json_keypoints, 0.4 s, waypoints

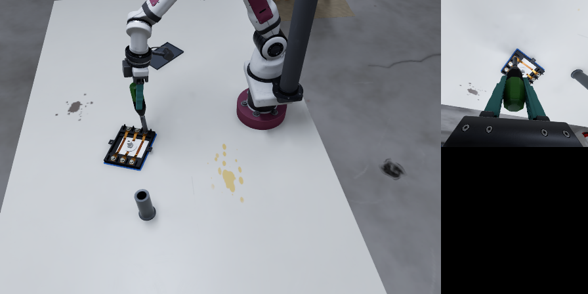R 398 50 920, 19 4 -98, -17 99 1, 34. Camera 275 837 1661, -10 -61 -78, -99 15 1
{"arm": {"points": [375.0, 45.2, 1037.5, 402.2, 23.3, 919.6, 393.2, 76.4, 919.9]}}

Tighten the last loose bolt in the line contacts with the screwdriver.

{"arm": {"points": [374.6, 45.4, 1033.0, 399.3, 40.1, 915.2, 395.9, 59.8, 915.3]}}
